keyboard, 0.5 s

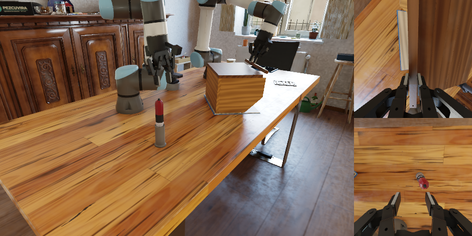R -50 226 809, 12 99 -6, -64 3 -77, 52. L 433 244 1292, -32 95 -2, -94 -32 -7, 16. Camera 489, 0 43 90, 100 -1 0

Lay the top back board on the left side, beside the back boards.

R> a18 f14 s23 i3 q4 j6 L> x16
